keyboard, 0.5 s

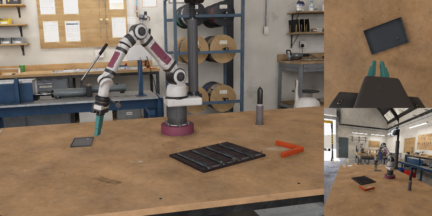R -312 388 1546, -21 98 3, 30 3 95, 11. Camera 447, -1 18 98, 100 3 0

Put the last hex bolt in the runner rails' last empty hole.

> a36 f7 w43 k1 e20 l2
